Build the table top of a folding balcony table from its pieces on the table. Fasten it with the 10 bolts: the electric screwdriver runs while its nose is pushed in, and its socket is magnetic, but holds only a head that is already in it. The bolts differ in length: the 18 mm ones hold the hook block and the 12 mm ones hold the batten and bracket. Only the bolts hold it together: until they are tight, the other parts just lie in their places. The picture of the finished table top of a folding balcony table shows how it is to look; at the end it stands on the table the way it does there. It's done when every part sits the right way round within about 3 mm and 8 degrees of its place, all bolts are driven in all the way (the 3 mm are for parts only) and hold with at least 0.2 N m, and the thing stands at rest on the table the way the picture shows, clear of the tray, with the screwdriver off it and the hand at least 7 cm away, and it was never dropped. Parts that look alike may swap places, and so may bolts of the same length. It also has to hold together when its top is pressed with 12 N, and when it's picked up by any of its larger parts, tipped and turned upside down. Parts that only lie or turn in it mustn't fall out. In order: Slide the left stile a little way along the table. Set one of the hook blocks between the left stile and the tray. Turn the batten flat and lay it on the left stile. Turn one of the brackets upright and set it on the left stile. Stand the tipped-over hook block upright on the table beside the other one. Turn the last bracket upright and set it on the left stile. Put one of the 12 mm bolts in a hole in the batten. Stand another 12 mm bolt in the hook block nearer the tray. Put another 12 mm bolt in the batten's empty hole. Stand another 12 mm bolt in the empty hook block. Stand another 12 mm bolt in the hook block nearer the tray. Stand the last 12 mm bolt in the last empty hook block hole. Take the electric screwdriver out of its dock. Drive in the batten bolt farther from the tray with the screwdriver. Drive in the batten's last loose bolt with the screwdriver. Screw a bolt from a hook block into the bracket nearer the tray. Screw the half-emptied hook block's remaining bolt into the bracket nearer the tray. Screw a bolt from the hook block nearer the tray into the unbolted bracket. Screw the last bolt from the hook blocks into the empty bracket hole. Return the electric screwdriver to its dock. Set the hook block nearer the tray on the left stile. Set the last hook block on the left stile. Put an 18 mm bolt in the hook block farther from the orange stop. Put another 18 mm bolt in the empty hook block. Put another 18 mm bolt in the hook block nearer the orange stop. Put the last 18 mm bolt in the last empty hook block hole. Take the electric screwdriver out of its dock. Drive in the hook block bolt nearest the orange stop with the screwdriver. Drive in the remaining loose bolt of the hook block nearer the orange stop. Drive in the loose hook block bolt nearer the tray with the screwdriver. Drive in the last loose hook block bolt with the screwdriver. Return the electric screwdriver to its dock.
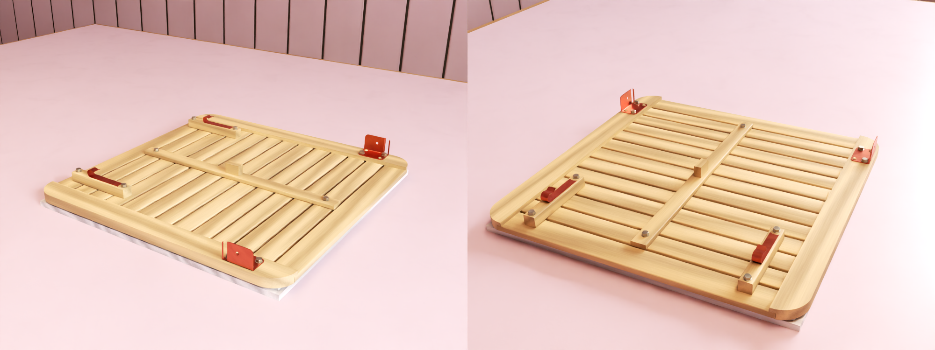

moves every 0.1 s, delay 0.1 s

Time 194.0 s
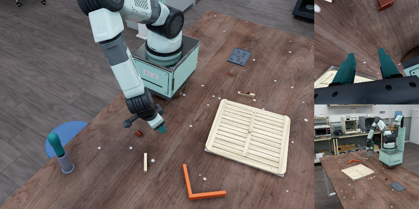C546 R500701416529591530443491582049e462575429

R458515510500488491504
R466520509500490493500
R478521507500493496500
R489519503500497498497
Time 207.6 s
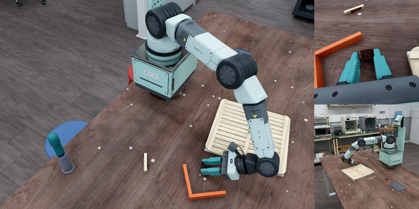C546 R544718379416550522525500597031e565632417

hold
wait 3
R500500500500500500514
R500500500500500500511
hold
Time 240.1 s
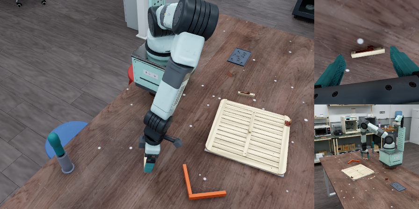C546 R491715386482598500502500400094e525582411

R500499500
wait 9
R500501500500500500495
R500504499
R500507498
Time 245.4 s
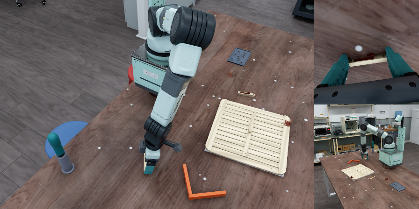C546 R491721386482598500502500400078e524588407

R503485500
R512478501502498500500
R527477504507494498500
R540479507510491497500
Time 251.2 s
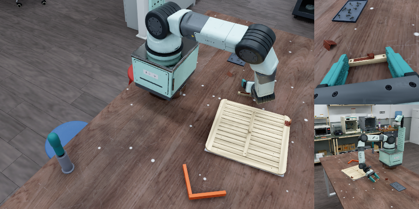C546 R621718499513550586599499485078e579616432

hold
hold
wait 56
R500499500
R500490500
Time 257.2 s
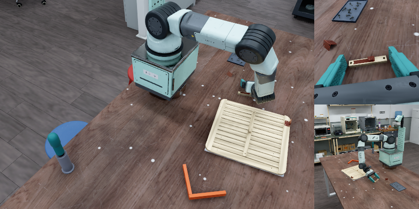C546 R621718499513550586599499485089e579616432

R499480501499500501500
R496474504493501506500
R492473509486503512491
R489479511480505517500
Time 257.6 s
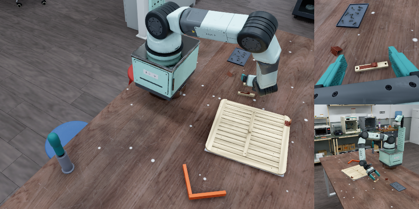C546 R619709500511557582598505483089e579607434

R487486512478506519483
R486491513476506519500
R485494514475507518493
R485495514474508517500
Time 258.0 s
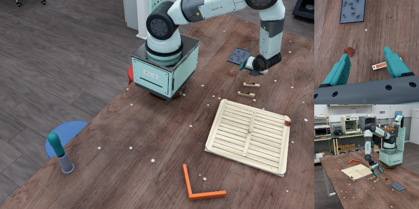C546 R613704505498582557592524469065e583583459

R486497512474509516492
R485498512473510515500
R485499512472510514493
R485500512471510513500
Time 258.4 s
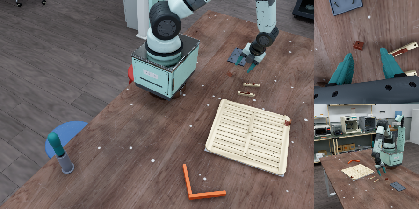C546 R607702511483596524579528446050e582573496

R485502512471510512500
R485505512471509511500
R487508510472508509500
R489515509477507506500
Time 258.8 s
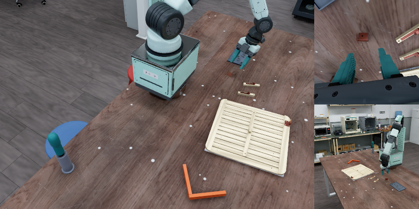C546 R601703516467593487566513426050e575580530

R491520507482506504500
R495521503490503503500
R499519501
R500512500500500500500
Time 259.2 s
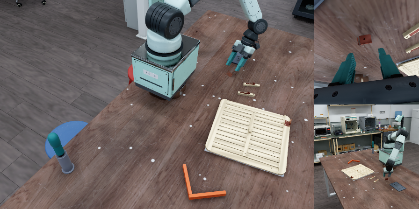C546 R598711518460586469561500421050e573595546

hold
hold
hold
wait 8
R500502500500500500492
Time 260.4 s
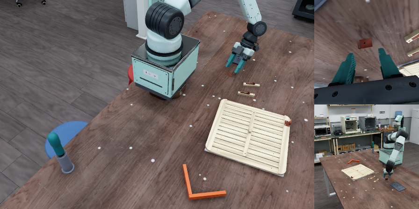C546 R598713518460587469561500421050e574597546

R500505500500501500500
R500508500
R500510500
R500510500
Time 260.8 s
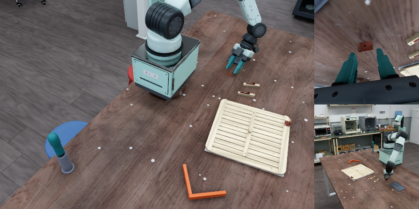C546 R598716518460587470560500420042e574598546

R500509500
R500507500
R500505500
R500504500500500500460
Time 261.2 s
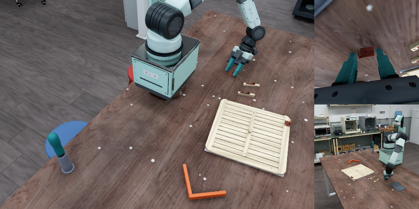C546 R598719518460586470560500420042e575602547

R500502500500500500460
R500500500500500500460
R500500500500500500464
hold
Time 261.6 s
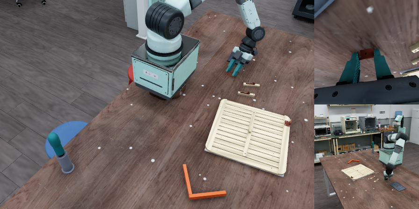C546 R598720518460586470560500420031e576602547

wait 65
R500498500
R500489500
R502479499500501499500
R507473493502501492500
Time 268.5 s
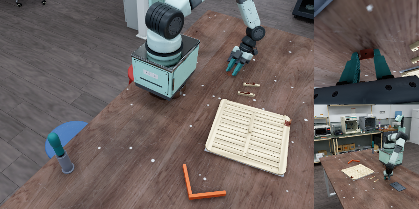C546 R598718518460586470560500420031e575601547

R512471485505502485500
R518477480508503479500
R522483476511504474500
R523490475512505473500
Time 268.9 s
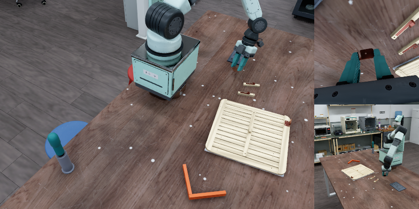C546 R603707513478595477557494418031e571585541

R523493476511505474500
R519495478509504478500
R514497483507503483500
R513498486507502486500
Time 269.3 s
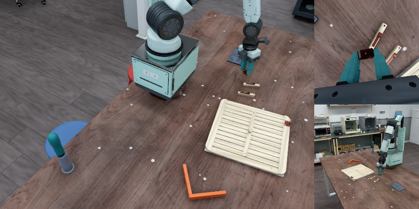C546 R612704503514599493548488413031e576570514

R513498487507502486500e509502420
R515499485508502484500
R516500484510503483500e504520418
R517501482511503481500
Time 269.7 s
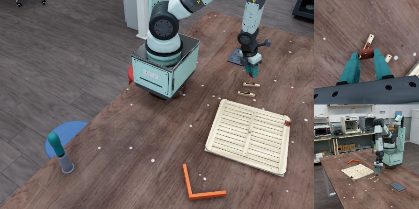C546 R618703496535594502542486410031e580570479

R519504478513503478500
R521506476515503476500e487555411
R521509475517503475500
R519513477516502476500e475572427
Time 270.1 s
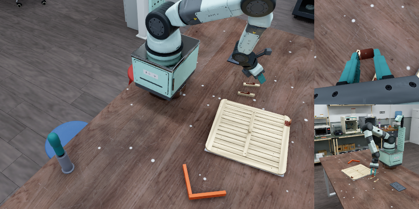C546 R626704487563576515534491406031e577586443

R513519482512501481500
R507525487508501488500
R503524493504500494500
R500521497
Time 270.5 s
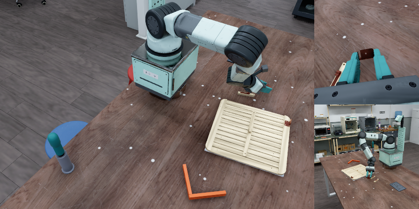C546 R633711479582552525530499405031e567614420

R499513500
hold
hold
hold
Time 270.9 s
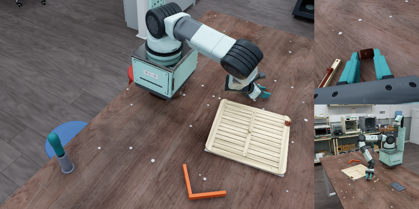C546 R633716478583550526530500405031e567621418

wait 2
R500501500
R500503500
R500504500
R500504500
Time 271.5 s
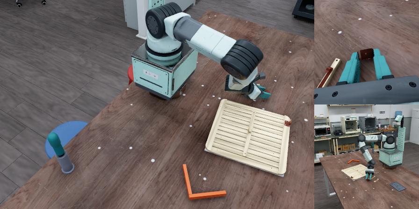C546 R633717478582550526530500405031e567621418

R500504500
R500504500
R500503500
R500500500
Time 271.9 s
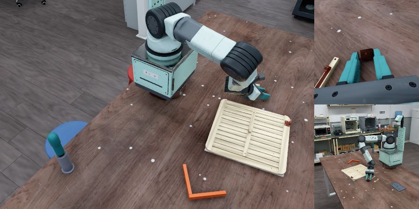C546 R633718478583550526530500405031e567623418

hold
hold
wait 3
R500500500500500500514
R500500500500500500511
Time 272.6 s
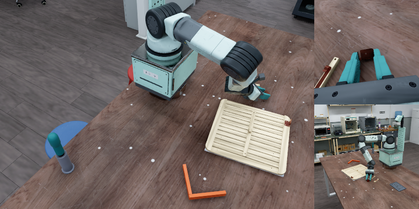C546 R633718478583550526530500405031e567623418

hold
hold
hold
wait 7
R500499500500500501500
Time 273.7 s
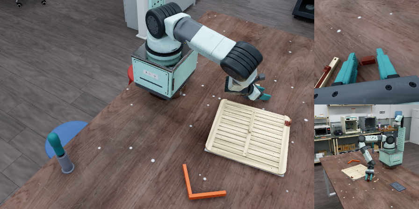C546 R633718478583550526530500405042e567623418

R500496500498500505500
R500494500496500511500
R500496500494500519500
R500498500492500526500
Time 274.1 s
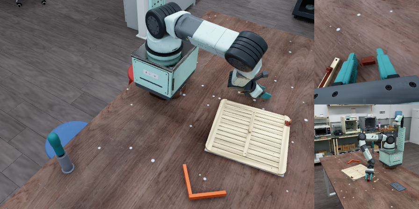C546 R633717478576561524530500405042e569616421

R499500500491500530500
R498501499490500531500
R498501499490500531500
R498501500490501530500
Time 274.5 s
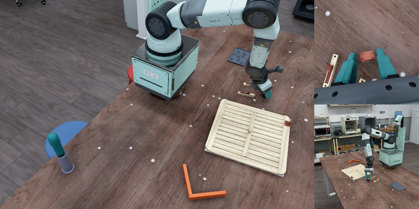C546 R632718478542590514531500405042e581592445

R499501500491501526500
R500501500492500522500e515505569
R500504499494500517500
R499506498495500512500
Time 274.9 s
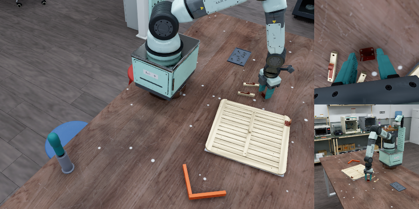C546 R631719478507600503530501405042e590586480

R499505499497500506500
hold
hold
hold
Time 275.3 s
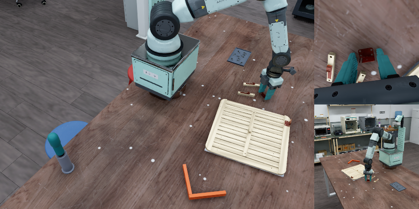C546 R631720477499600500530500405042e592590488

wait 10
R500502500
R500503500
R500503500
R500502500500500500460
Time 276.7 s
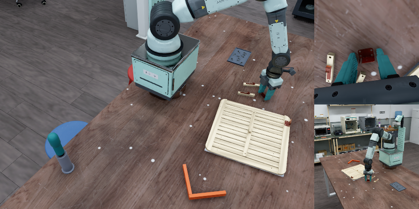C546 R631721477499600500530500405042e593591488

R500501500500500500460
R501500500500500500460
hold
R500500500500500500490
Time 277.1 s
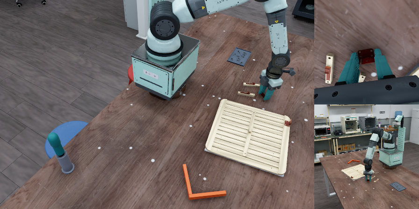C546 R631721477499600500530500405031e593591487

R500500500500500500490
R500500500500500500490
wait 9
Re501502514
hold
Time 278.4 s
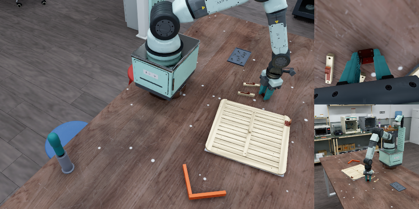C546 R631721477499600500530500405031e593591487

hold
R500500500
hold
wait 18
R499494500
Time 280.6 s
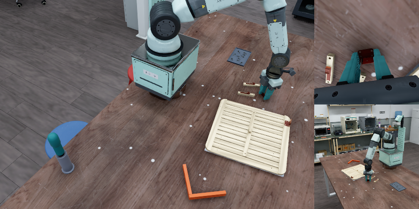C546 R631721478499600500530500405031e593592491

R498485499
R490478496500504500500
R476476492500509500500
R464477489500513500500
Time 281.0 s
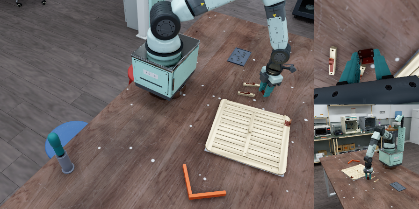C546 R628714476500600500526500403031e591586491

R458482487500515501500
R454487484500517501500
R453491484500517501500
R452494484500517501500
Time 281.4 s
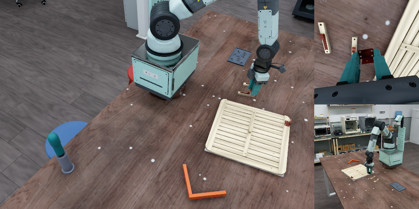C546 R609707470499600500503500400031e583574487

R452497484500517500500
R452500484500517500500
R454503485501517501500
R459508487501515501500
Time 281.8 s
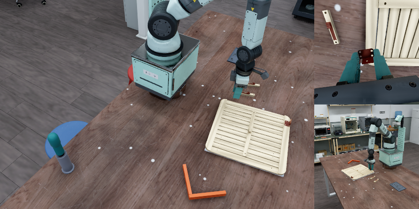C546 R588706464499600500477500403031e577567474

R467512490500511500500
R476515492500508500500
R488516496500504500500
R495513498
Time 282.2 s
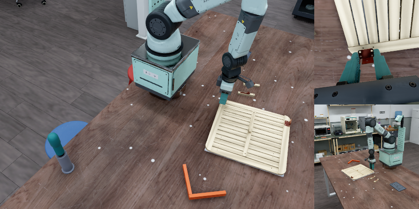C546 R576712460499600501462501407031e572571455

R499507499
hold
hold
hold
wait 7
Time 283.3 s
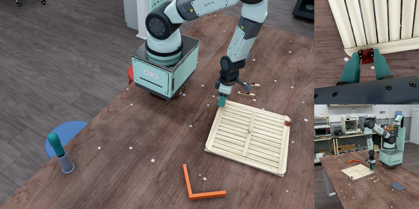C546 R575714460499600501462500408031e573574451

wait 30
R500502500500501501500
R500504500500501502500
R500504500
R500503499
R500502499
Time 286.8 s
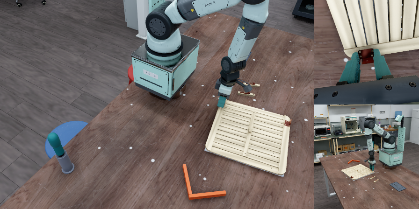C546 R575716460497600501461500408031e575575452

R501502500
R501502500
R500502500
hold
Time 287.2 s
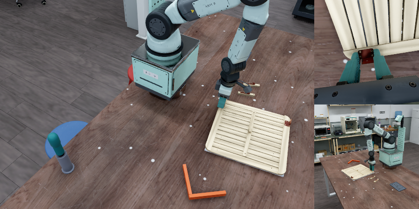C546 R575716459498600501461500408031e575576451

R500502500
hold
R500500500
hold
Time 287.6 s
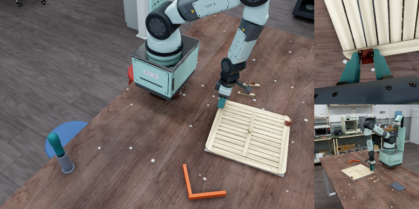C546 R575717459498600501461500408031e575577451

hold
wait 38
R500500500500500500514
R500500500500500500511
hold
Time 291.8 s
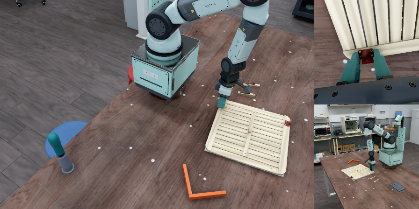C546 R575717459498600501461500408033e575577451

hold
hold
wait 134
R500498500
R500489501500499500500
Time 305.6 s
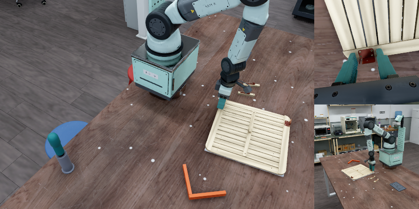C546 R575717459498600501461500408042e575577451

R502480505501497500500
R508477515504490502500
R513477526507482503503
R517481534509477503500
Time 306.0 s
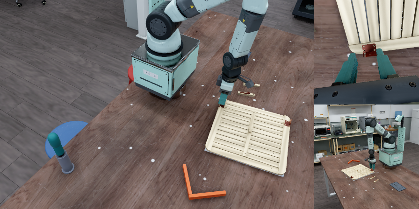C546 R576710462496600503467502405042e573569460

R518487537510475503494
R517491537511474502500
R517493537512474501492
R519494539513474500500
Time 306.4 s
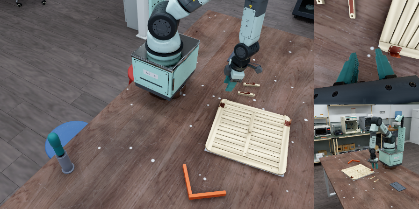C546 R584703477489598515503515401038e575565475

R518495538513475499500e505506498
R519496538514474498500
R519497538515475497496
R519498539515476496500
